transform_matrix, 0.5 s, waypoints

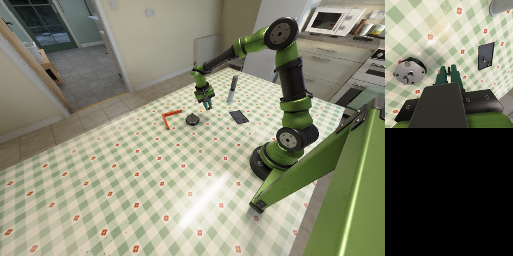R 411 -36 92, -12 -30 -95, -43 -84 32, 14. Camera 38 445 547, 50 -47 -73, -69 -73 0
matrix: 0.895 -0.429 -0.124 0.411 -0.446 -0.844 -0.296 -0.036 0.023 0.320 -0.947 0.092; gripper: 0.014

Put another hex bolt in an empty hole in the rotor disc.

matrix: 0.993 0.069 -0.093 0.453 0.055 -0.989 -0.139 0.032 -0.102 0.132 -0.986 0.089; gripper: 0.000
